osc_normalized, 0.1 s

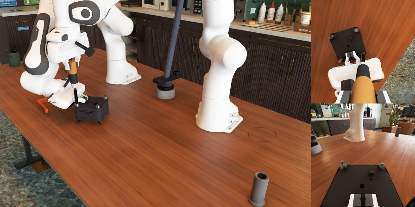R 451 -55 855, -59 77 -25, 79 61 0, 5. L 494 -37 1023, 0 0 -100, 92 39 0, 34. Camera 975 980 1368, -61 -66 -43, -74 67 1

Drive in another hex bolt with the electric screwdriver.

[0.000, 0.000, 0.000, 0.000, 0.000, 0.000, 0.81, 0.000, 0.000, 0.000, 0.000, 0.000, 0.000, 0.31]
